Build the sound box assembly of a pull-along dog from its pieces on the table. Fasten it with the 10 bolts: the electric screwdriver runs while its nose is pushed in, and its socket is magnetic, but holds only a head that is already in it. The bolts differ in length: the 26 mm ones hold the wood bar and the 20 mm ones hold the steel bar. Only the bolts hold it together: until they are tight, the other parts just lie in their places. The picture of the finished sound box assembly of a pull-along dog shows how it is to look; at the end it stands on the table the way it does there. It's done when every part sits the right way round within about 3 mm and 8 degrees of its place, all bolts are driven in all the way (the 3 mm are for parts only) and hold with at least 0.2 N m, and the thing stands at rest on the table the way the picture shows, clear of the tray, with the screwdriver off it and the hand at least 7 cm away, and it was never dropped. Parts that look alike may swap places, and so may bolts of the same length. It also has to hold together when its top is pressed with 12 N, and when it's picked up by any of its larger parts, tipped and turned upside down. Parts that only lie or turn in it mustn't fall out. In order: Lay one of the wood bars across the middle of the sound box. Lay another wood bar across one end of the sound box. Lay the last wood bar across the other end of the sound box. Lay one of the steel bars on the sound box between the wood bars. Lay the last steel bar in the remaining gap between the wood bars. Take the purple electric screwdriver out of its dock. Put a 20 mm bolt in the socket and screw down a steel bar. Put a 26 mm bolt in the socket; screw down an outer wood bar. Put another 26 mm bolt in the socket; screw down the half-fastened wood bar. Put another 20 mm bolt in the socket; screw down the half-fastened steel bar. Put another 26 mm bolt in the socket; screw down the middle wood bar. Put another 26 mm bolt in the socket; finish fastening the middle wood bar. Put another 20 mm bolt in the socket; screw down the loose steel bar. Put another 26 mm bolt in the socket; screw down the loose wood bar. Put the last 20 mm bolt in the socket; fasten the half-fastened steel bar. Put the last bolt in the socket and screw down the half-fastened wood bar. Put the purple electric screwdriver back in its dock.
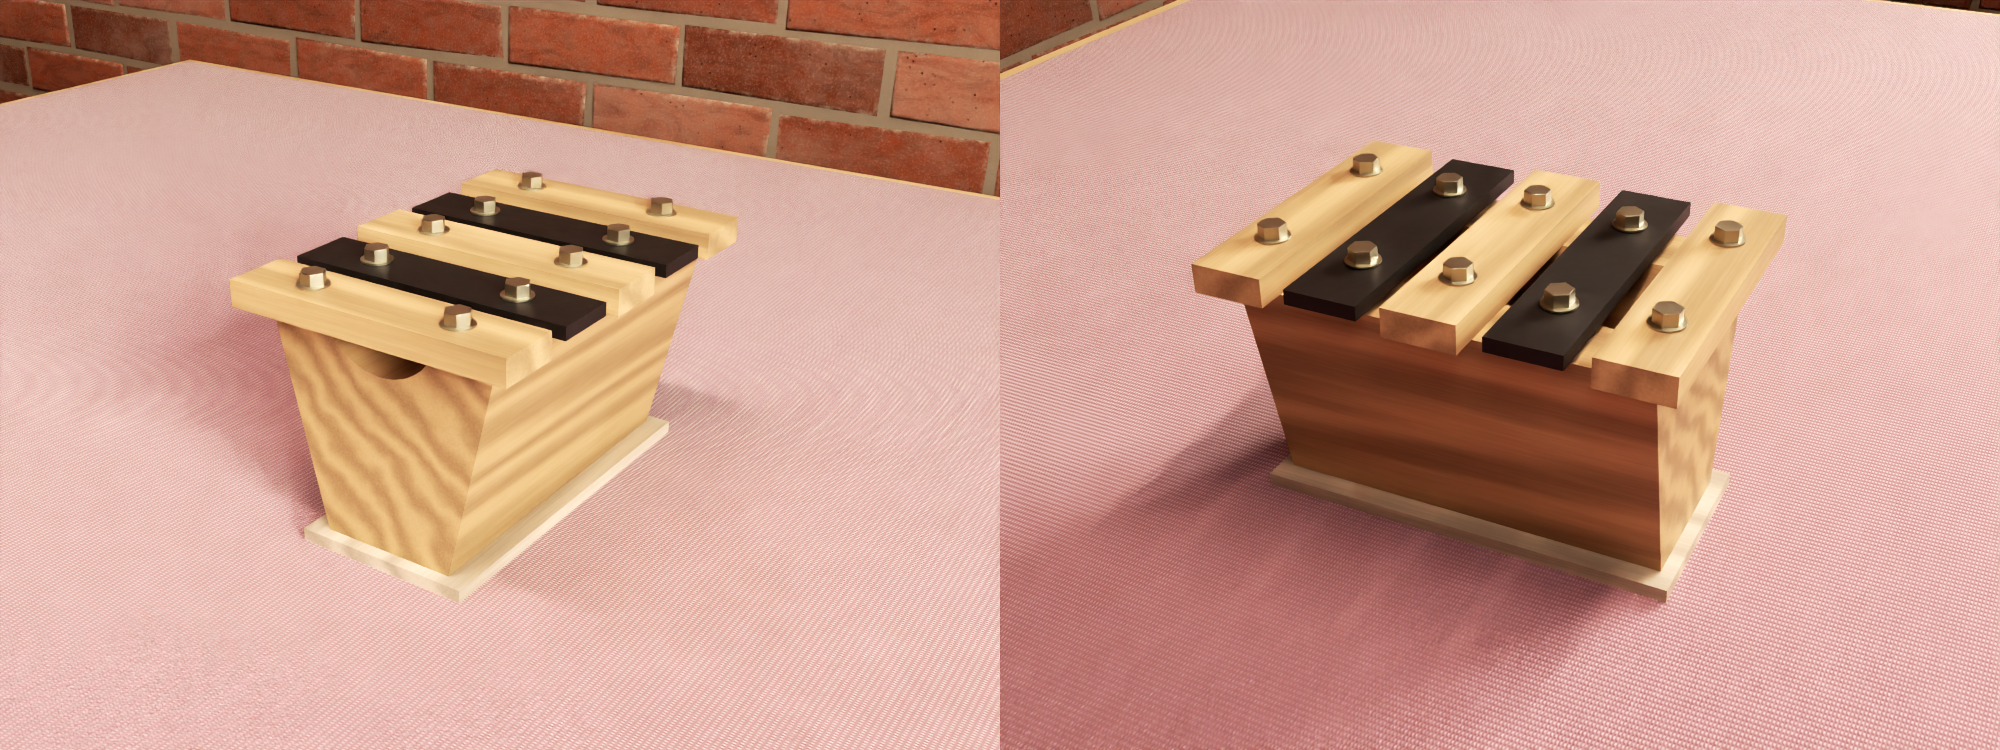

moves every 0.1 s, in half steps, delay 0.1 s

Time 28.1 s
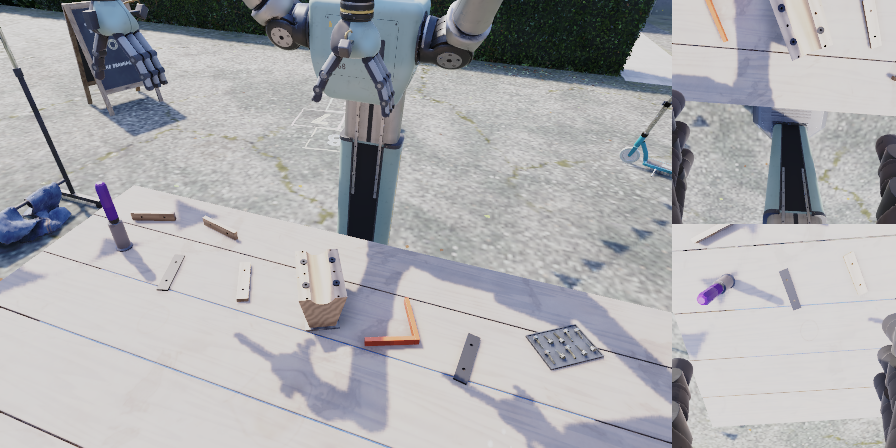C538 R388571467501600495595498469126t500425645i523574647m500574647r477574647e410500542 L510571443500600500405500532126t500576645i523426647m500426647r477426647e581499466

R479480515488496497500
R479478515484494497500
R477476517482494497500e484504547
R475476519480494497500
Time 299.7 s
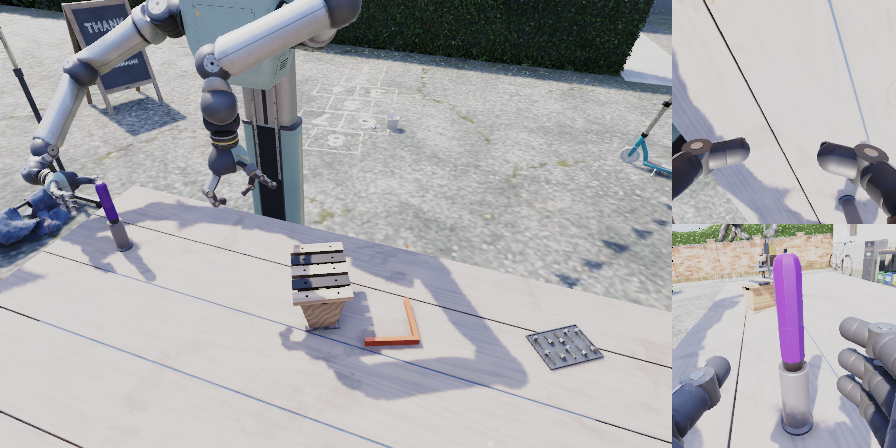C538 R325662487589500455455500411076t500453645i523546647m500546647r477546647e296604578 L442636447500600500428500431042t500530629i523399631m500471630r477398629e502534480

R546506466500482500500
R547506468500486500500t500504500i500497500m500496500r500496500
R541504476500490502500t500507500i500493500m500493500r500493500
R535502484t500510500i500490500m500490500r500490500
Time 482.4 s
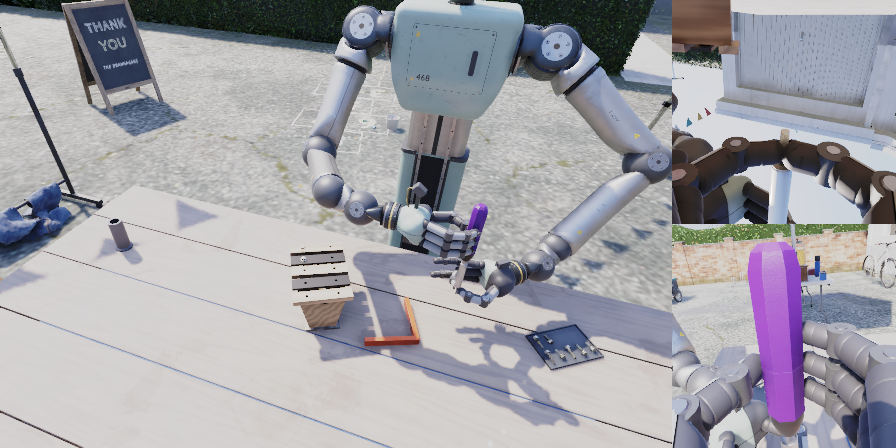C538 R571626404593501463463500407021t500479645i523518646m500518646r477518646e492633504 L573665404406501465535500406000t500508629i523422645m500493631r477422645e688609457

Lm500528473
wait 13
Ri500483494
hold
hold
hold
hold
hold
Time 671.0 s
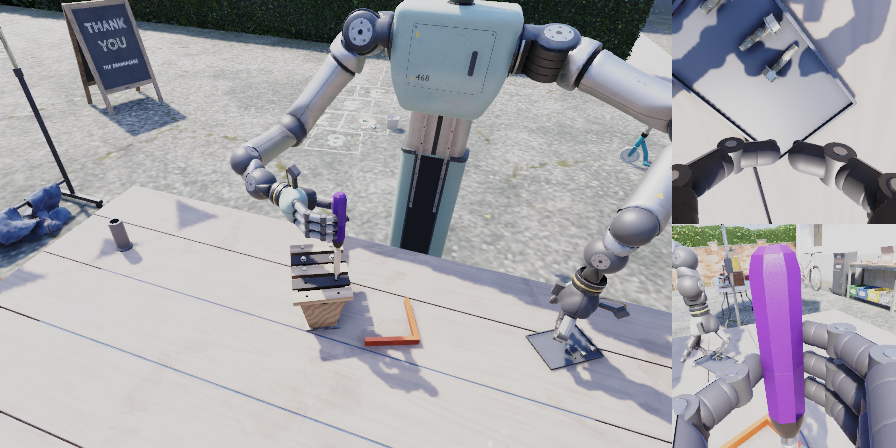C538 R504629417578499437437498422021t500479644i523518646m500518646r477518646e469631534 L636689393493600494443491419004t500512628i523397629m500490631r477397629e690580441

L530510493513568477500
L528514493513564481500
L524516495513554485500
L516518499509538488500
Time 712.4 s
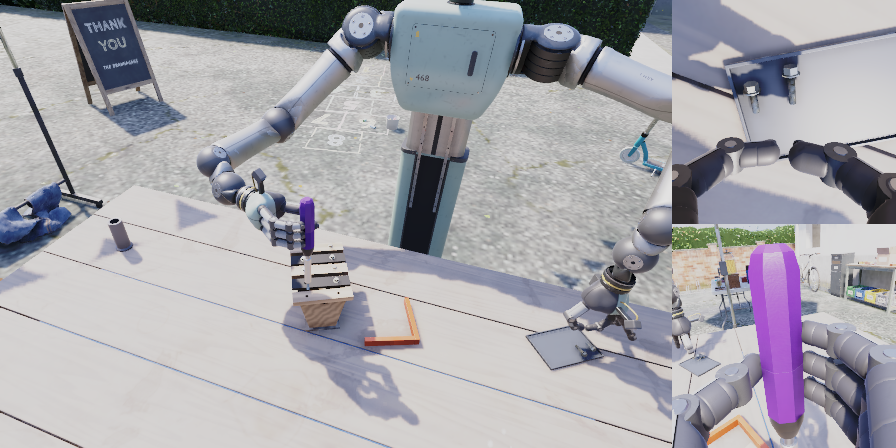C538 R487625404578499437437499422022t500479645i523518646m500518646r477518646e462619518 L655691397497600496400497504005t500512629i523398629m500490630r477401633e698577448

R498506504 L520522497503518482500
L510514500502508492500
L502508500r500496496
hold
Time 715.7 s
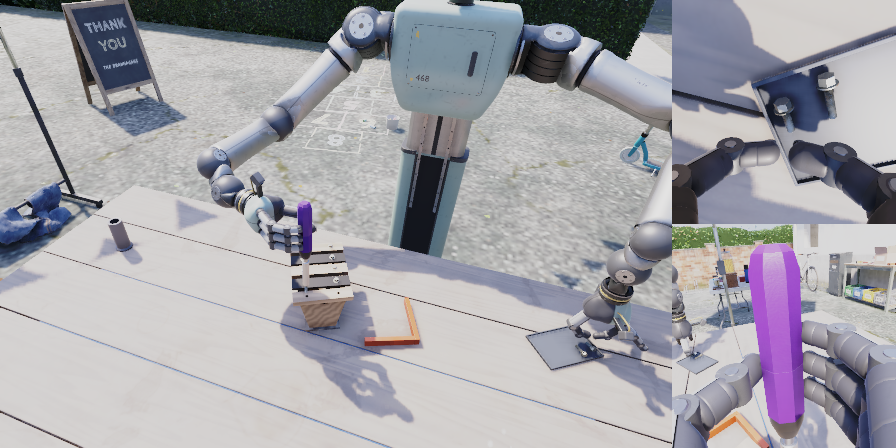C538 R486627405578499437437499423022t500479645i523518646m500518646r477518646e461619519 L660696396508600499402508517005t500512629i523398629m500490630r477403634e692580443

hold
Lr500496497
Rr500483493
hold
Lr500496496
hold
Lr500496497
Lr500498498
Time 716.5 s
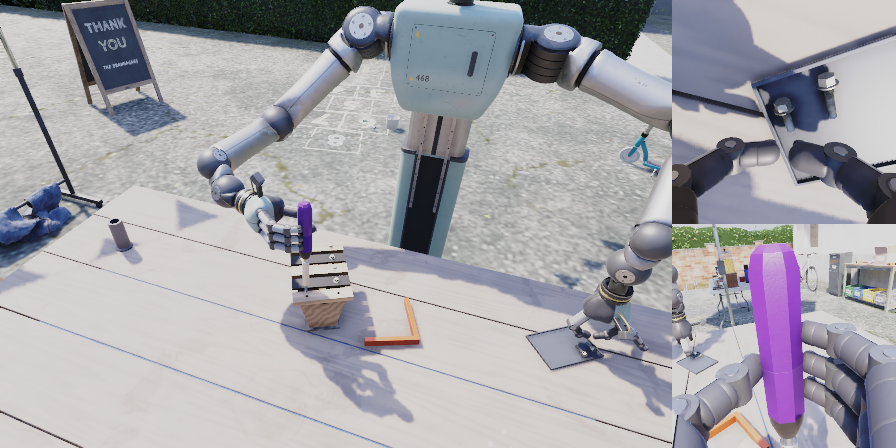C538 R486627405578499437437499423022t500479645i523518646m500518646r477518646e461619519 L660696396508600499402508517005t500512629i523398629m500490630r477401632e692580443

Lr500497497
hold
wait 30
R502498500
R502502496
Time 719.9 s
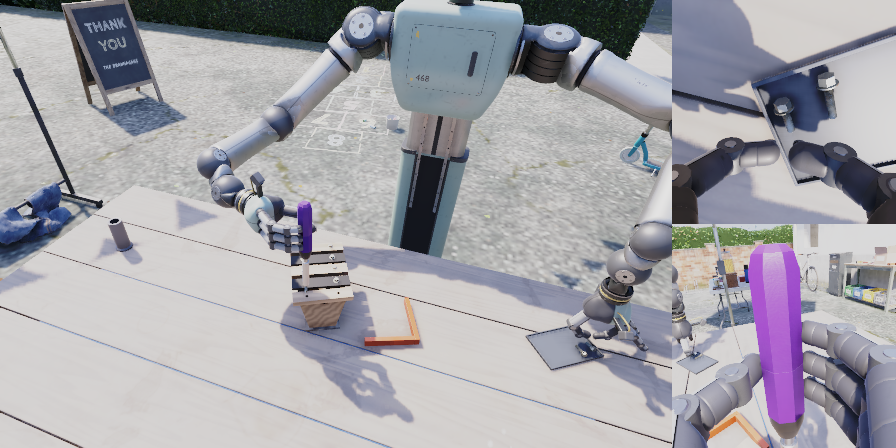C538 R486627405578499437437499423022t500479645i523518646m500518646r477518646e461619519 L660696396508600499402508517005t500512629i523398629m500490630r477398629e692580443

R502506496
R502506498
R502506500
R502506502
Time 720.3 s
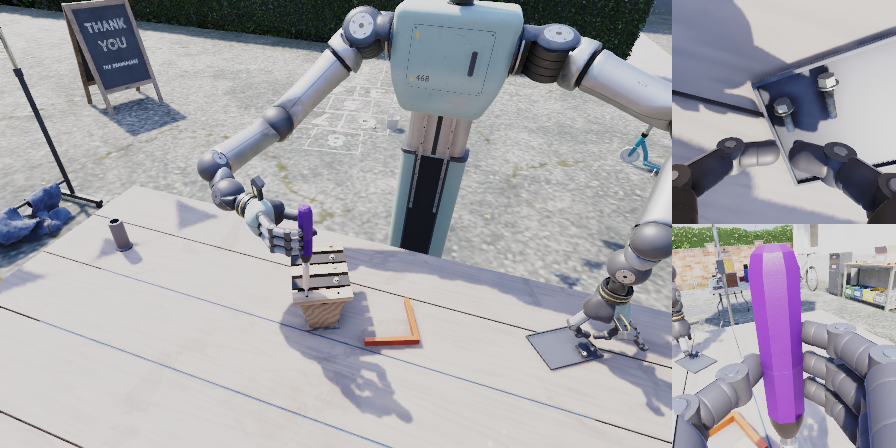C538 R487628403578499437437499422022t500479645i523518646m500518646r477518646e461618518 L660696396508600499402508517005t500512629i523398629m500490630r477398629e692580443

R502504504
R500504506
R500506506
R500506506
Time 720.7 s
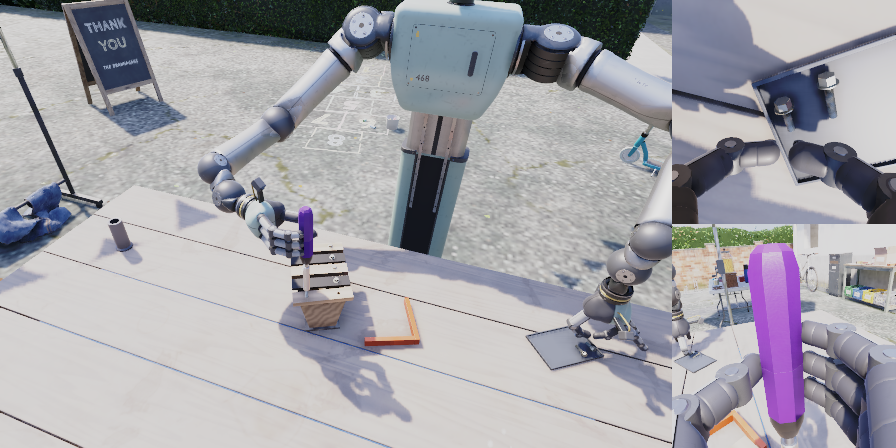C538 R487629403577499437437499423022t500479645i523518646m500518646r477518646e461618518 L660696396508600499402508517005t500512629i523398629m500490630r477398629e692580443

R500498504
hold
hold
hold
hold
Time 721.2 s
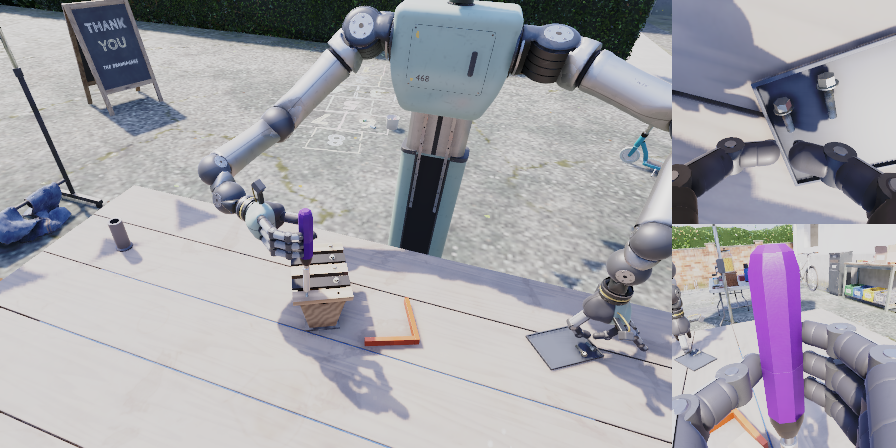C538 R487630404577499437437499423022t500479645i523518646m500518646r477518646e461619518 L660696396508600499402508517005t500512629i523398629m500490630r477398629e692580443

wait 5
R500498504
R500502504
R500508504
R500510502
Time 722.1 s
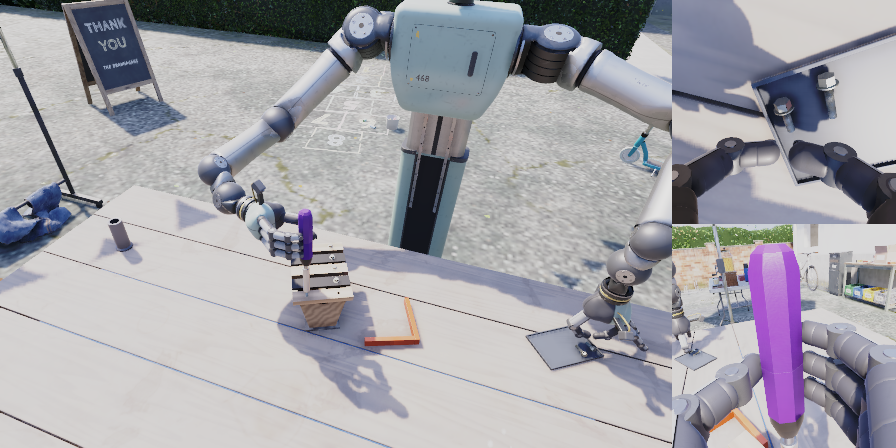C538 R487631404578499437437499422022t500479645i523518646m500518646r477518646e461619518 L660696396508600499402508517005t500512629i523398629m500490630r477398629e692580443

R502510502
R502512502
R502514504
R500514504
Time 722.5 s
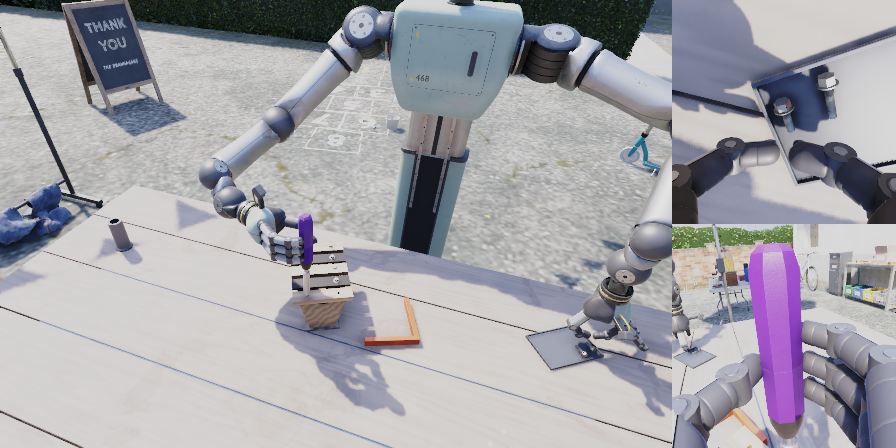C538 R487634404578499437437499422022t500479645i523518646m500518646r477517646e461619517 L660696396508600499402508517005t500512629i523398629m500490630r477398629e692580443

hold
R500510502
hold
R502510504i500482493
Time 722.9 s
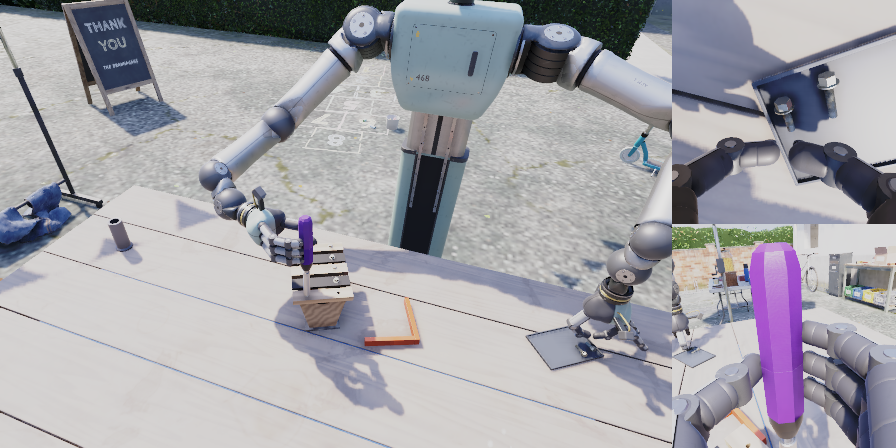C538 R487635404578498437437499422022t500479645i523518646m500518646r477517646e461618517 L660696396508600499402508517005t500512629i523398629m500490630r477398629e692580443

hold
R500510506
hold
R498512504
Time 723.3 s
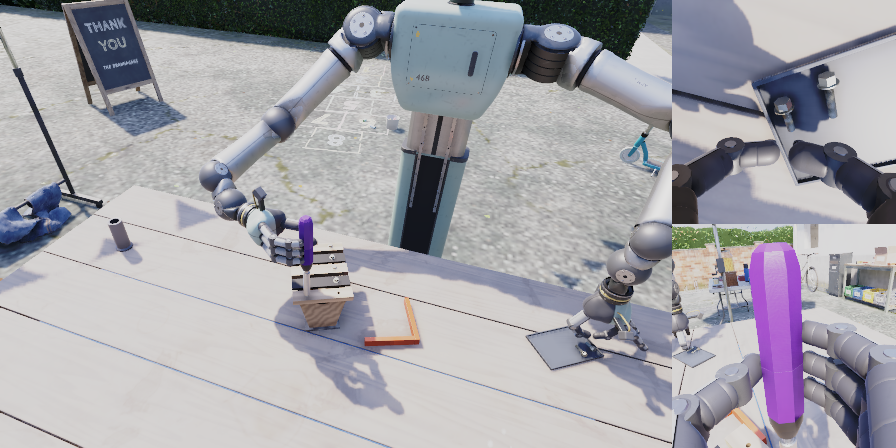C538 R487635404578498437437498423022t500479645i523518646m500518646r477517646e462619517 L660696396508600499402508517005t500512629i523398629m500490630r477398629e692580443

hold
hold
hold
hold
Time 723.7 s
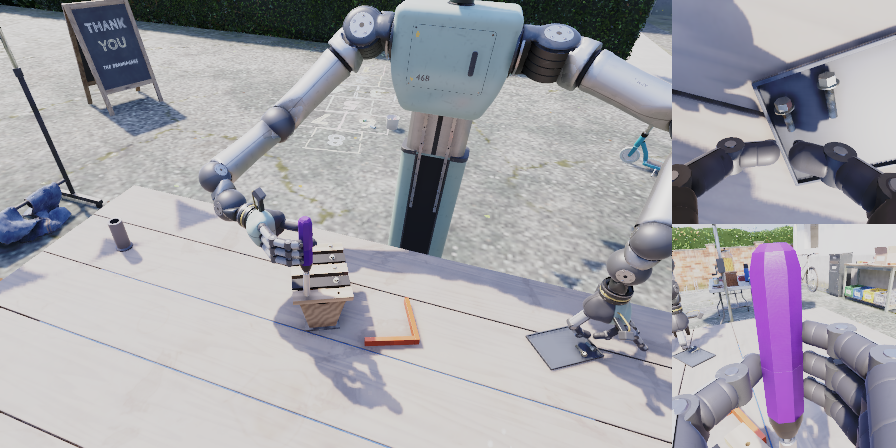C538 R487635404578498437437499422022t500479645i523518646m500518646r477517646e461618516 L660696396508600499402508517005t500512629i523398629m500490630r477398629e692580443

hold
Re507498488
hold
hold
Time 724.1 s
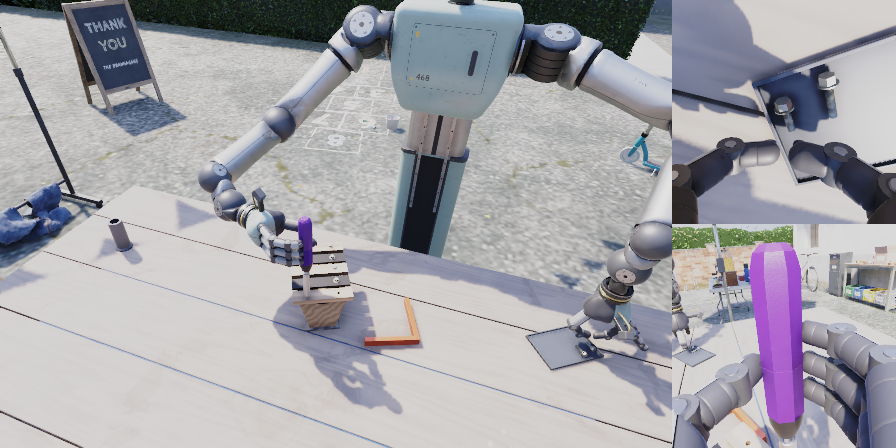C538 R487635404578498437437499422022t500479645i523518646m500518646r477517646e462618516 L660696396508600499402508517005t500512629i523398629m500490630r477398629e692579443

hold
Rr500484494
hold
hold
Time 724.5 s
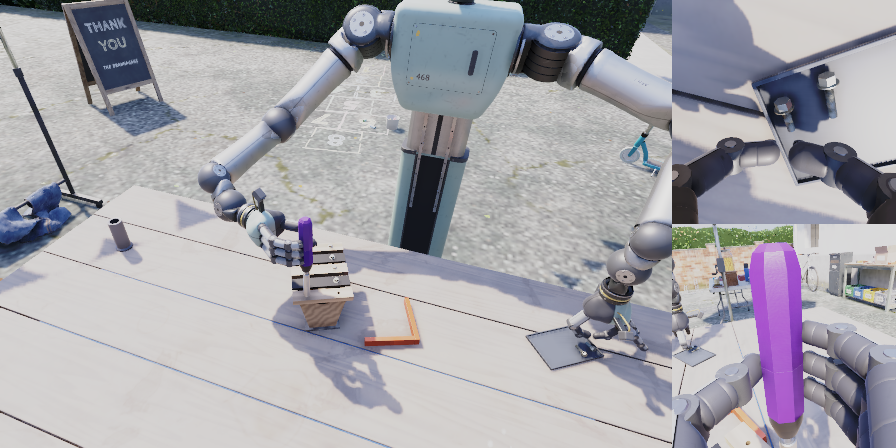C538 R487636404578498437437499422022t500479645i523518646m500518646r477517646e462618515 L660696396508600499402508517005t500512629i523398629m500490630r477398629e691579443

hold
hold
hold
hold
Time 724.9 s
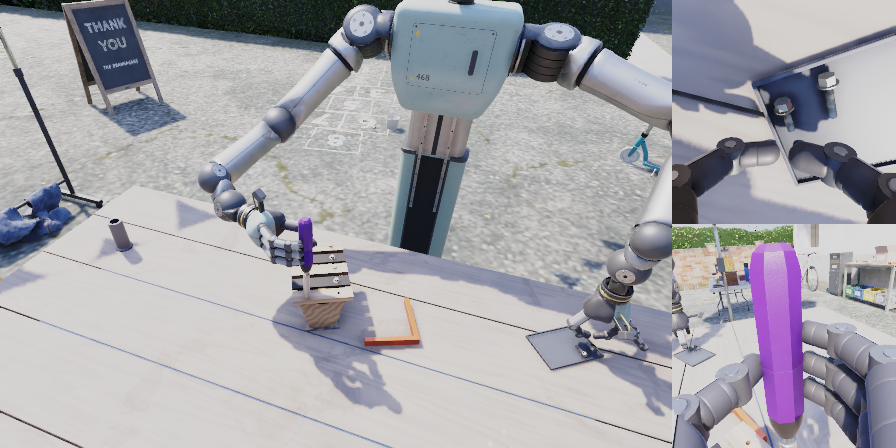C538 R487636404578498437437499422022t500479645i523518646m500518646r477517646e462618515 L660696396508600499402508517005t500512629i523398629m500490630r477398629e691579443

hold
hold
hold
hold
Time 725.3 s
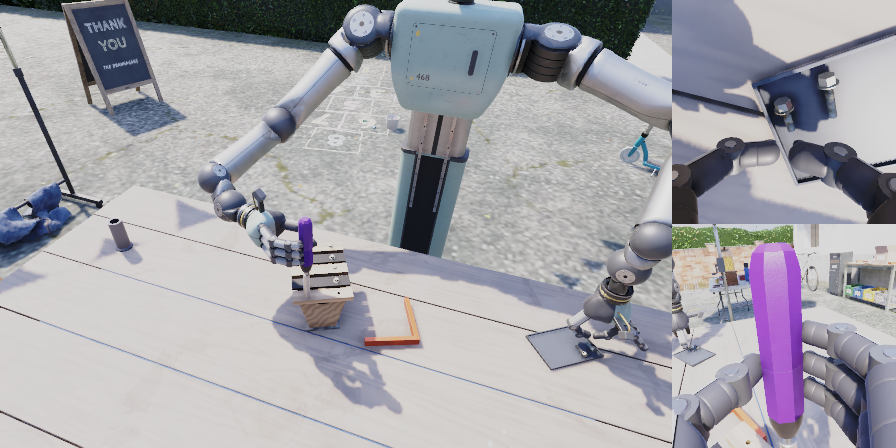C538 R487636404578498437437499422022t500479645i523518646m500518646r477517646e462618515 L660696396508600499402508517005t500512629i523398629m500490630r477398629e691579443

hold
hold
hold
hold
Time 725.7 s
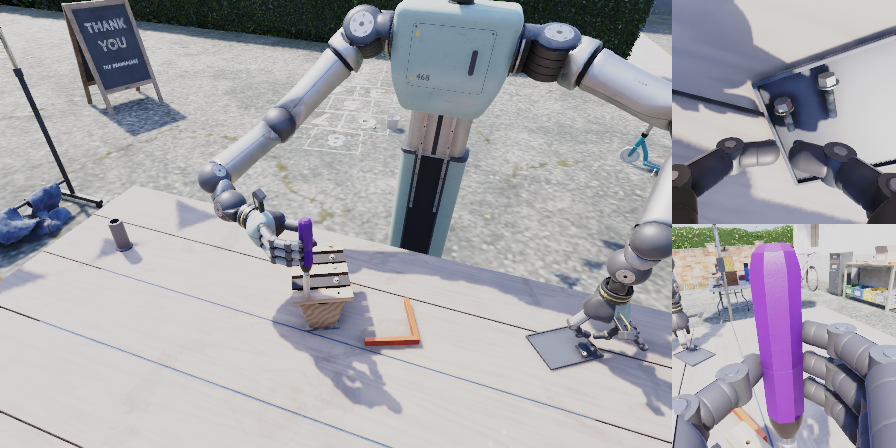C538 R487636404578498437437499422022t500479645i523518646m500518646r477517646e462618515 L660696396508600499402508517005t500512629i523398629m500490630r477398629e691579443

hold
hold
hold
hold
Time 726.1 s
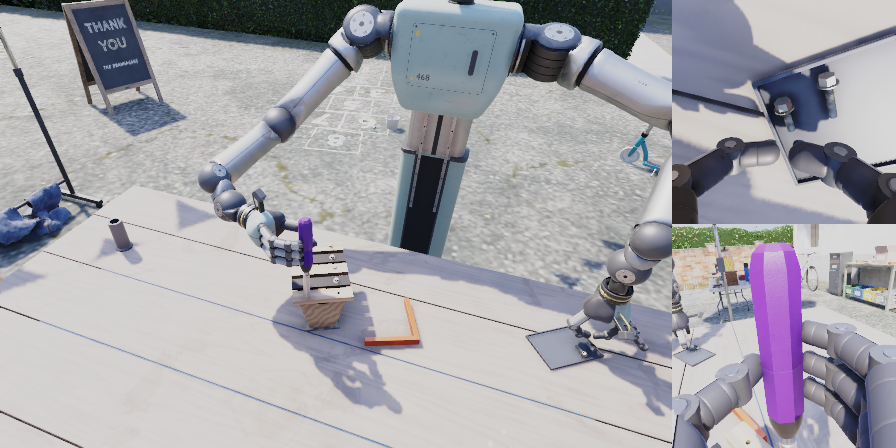C538 R487636404578498437437499422022t500479645i523518646m500518646r477517646e462618515 L660696396508600499402508517005t500512629i523398629m500490630r477398629e691579443

hold
hold
hold
hold
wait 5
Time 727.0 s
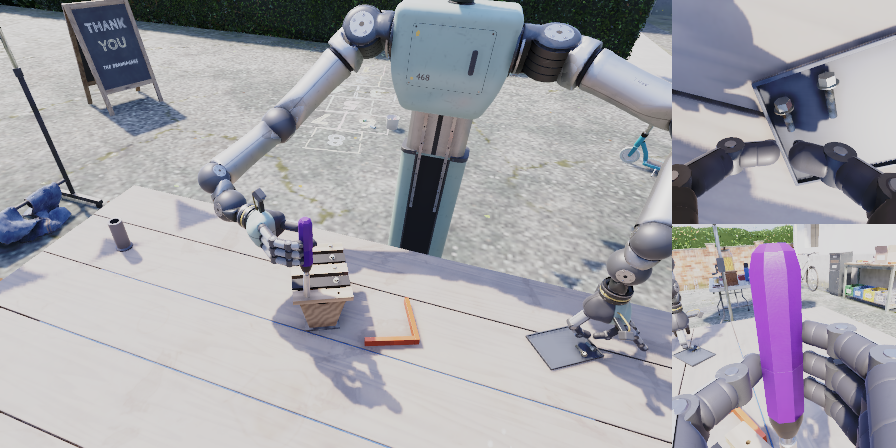C538 R487636404578498437437499422022t500479645i523518646m500518646r477517646e462618515 L660696396508600499402508517005t500512629i523398629m500490630r477398629e691579443

hold
hold
hold
hold
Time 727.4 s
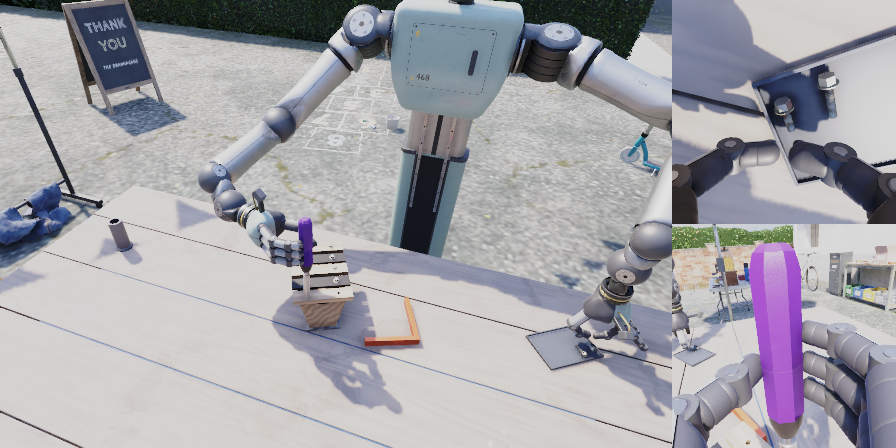C538 R487636404578498437437499422022t500479645i523518646m500518646r477517646e462618515 L660696396508600499402508517005t500512629i523398629m500490630r477398629e691579443

hold
hold
hold
hold
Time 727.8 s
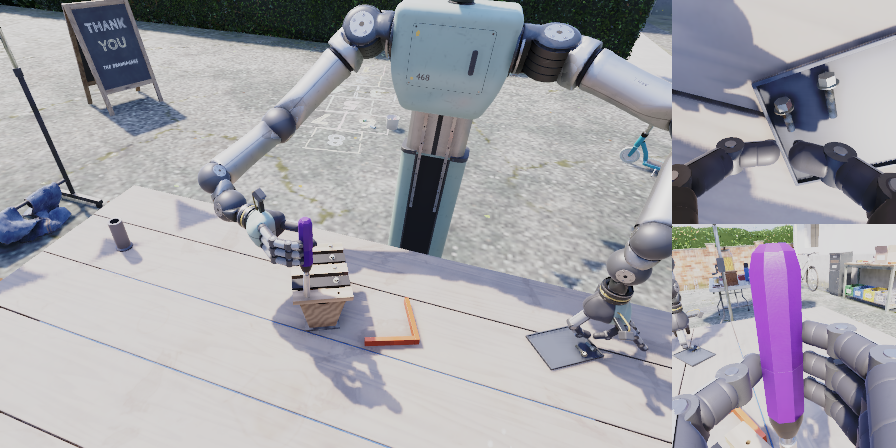C538 R487636404578498437437499422022t500479645i523518646m500518646r477517646e462618515 L660696396508600499402508517005t500512629i523398629m500490630r477398629e691579443

Rt500532484
hold
hold
hold
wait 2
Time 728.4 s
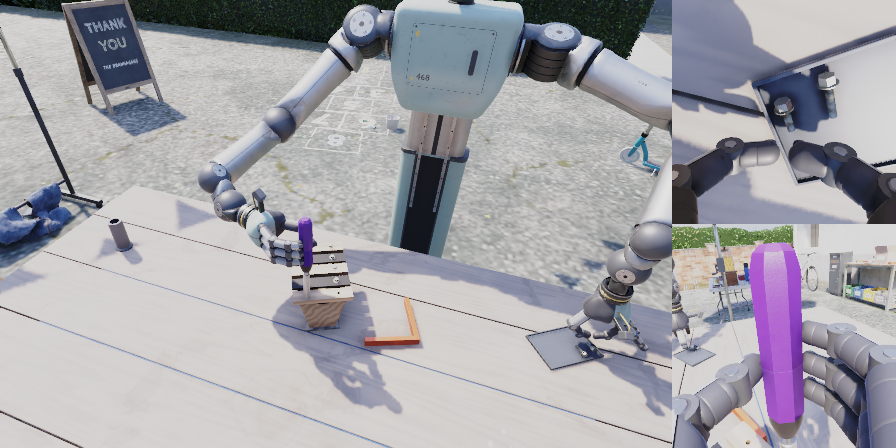C538 R487636404578498437437499422022t500479645i523518646m500518646r477517646e462618515 L660696396508600499402508517005t500512629i523398629m500490630r477398629e691579443

R500506502
R500508502
R500510504
Rt500531485i500481492
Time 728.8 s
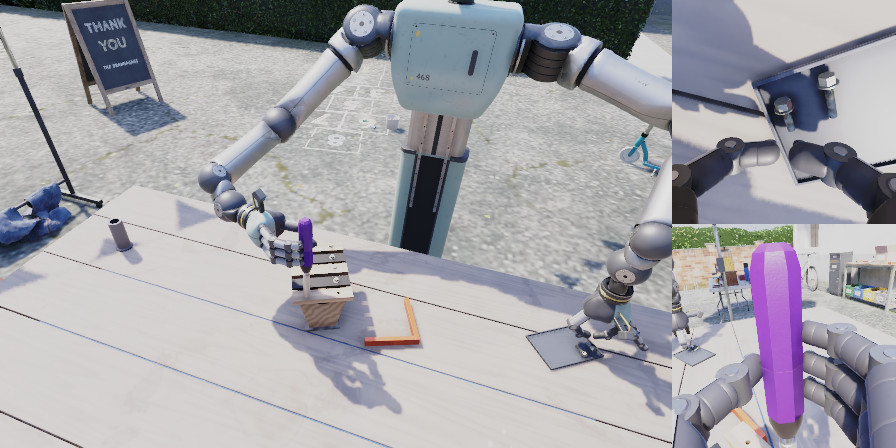C538 R487636404578498437437499422022t500479644i523519646m500518647r477518646e462618515 L660696396508600499402508517005t500512629i523398629m500490630r477398629e691579443

Rt500529486i500479491m500479491r500481492
R498510502r500482493
Rm500481492
hold
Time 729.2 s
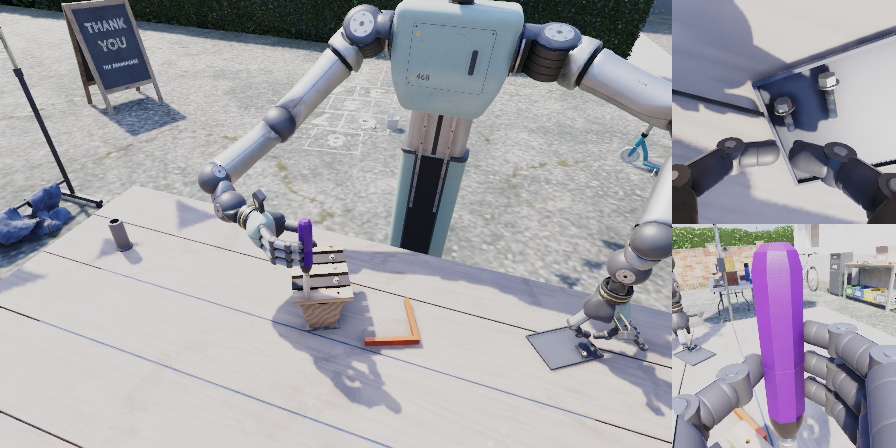C538 R487636404578498437437499422022t500479644i523519646m500518647r477518646e462618515 L660696396508600499402508517005t500512629i523398629m500490630r477398629e691579443

R500510504i500481492
hold
hold
R500510502
R500512502
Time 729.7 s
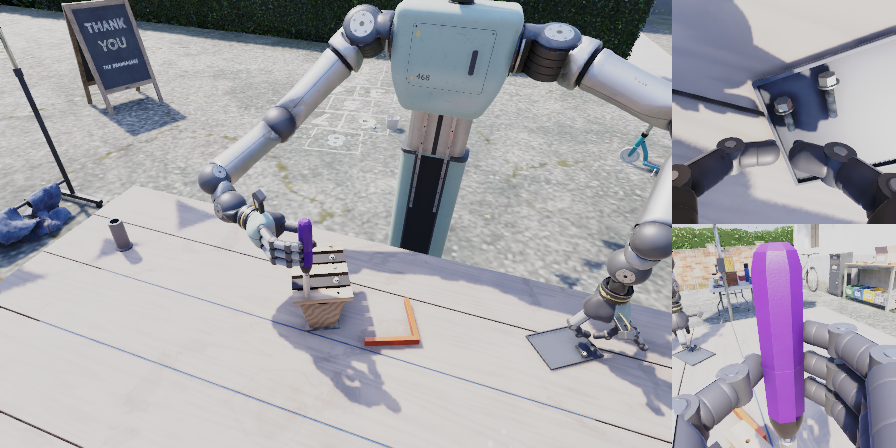C538 R487636404578498437437499422022t500479644i523519646m500518646r477518646e462618515 L660696396508600499402508517005t500512629i523398629m500490630r477398629e691579443

hold
hold
R500510504
hold
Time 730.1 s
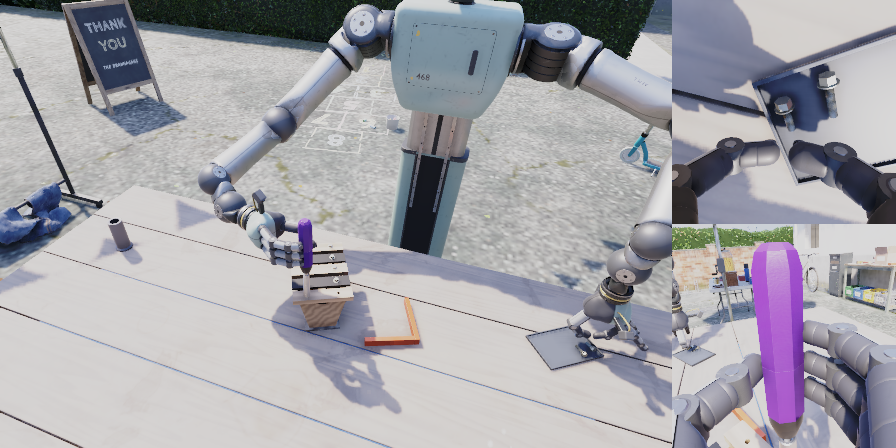C538 R487636404578498437437499422022t500479644i523519646m500518646r477518646e462618515 L660696396508600499402508517005t500512629i523398629m500490630r477398629e691579443

R500512504
hold
hold
hold
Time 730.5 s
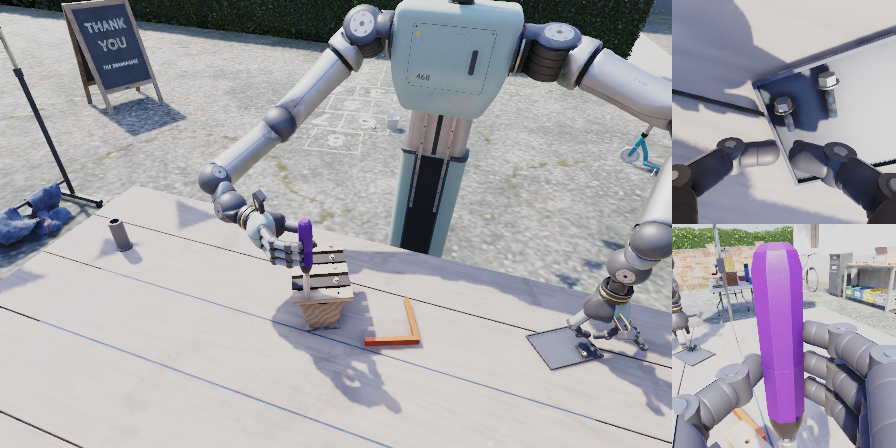C538 R487636404578498437437499422022t500479644i523519646m500518646r477518646e462618515 L660696396508600499402508517005t500512629i523398629m500490630r477398629e691579443

hold
hold
hold
Re506504492
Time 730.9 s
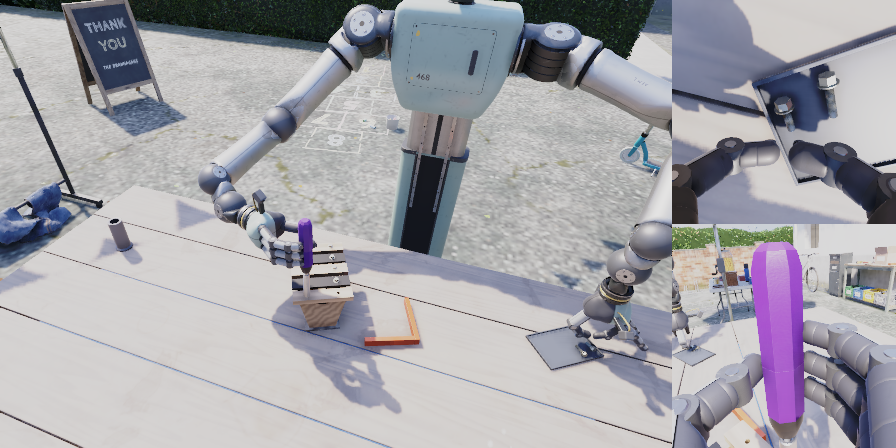C538 R487636404578498437437499422022t500479644i523519646m500518646r477518646e462618515 L660696396508600499402508517005t500512629i523398629m500490630r477398629e691579443

hold
hold
hold
hold
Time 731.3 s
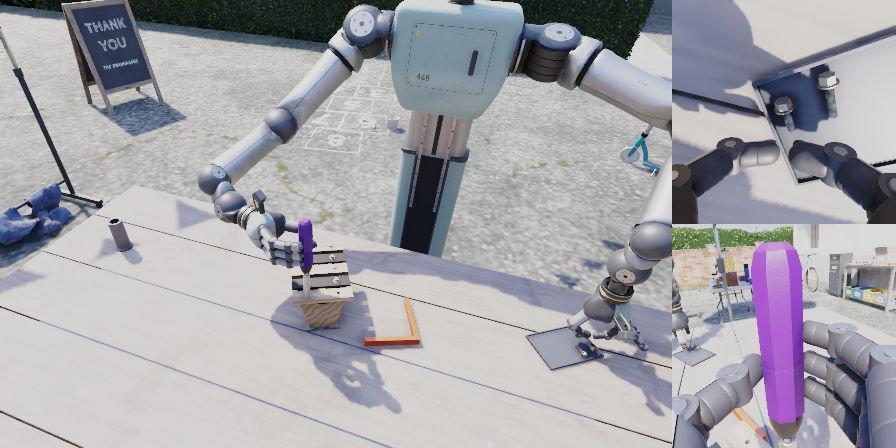C538 R487636404578498437437499422022t500479644i523519646m500518646r477518646e463619514 L660696396508600499402508517005t500512629i523398629m500490630r477398629e691579443

hold
hold
hold
hold
hold
hold
hold
hold
hold
hold
hold
hold
hold
hold
hold
Ri500480492
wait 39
Rt500530486
hold
hold
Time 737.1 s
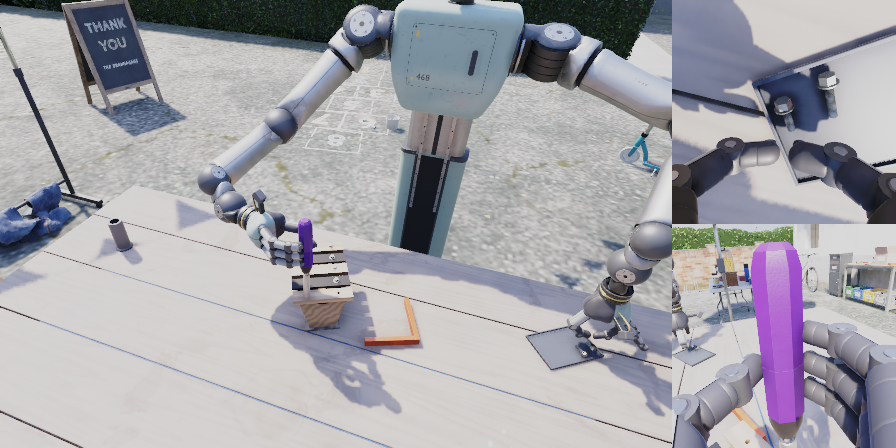C538 R487636404578498437437499422022t500479644i523519646m500518646r477518646e463619514 L660696396508600499402508517005t500512629i523398629m500490630r477398629e691579443

hold
R500508504r500484494 L498500500
R500504504 L498502494498500498500
R500496504e494498508 L496504492
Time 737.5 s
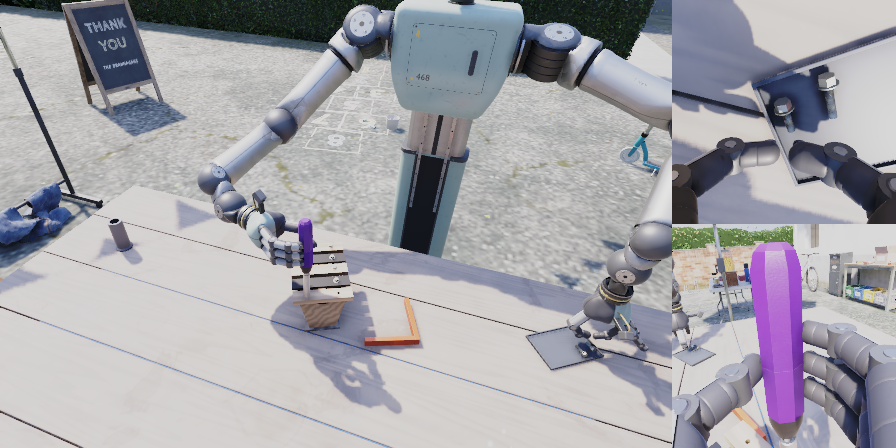C538 R487636404578498437437499422022t500479645i523518646m500518646r477518646e463619514 L660696396508600499402508517005t500512629i523398629m500490630r477398629e691580443

R500486504 L496508492
R502476504 L498510494
R500464502 L500510498
R500462504 L500510502
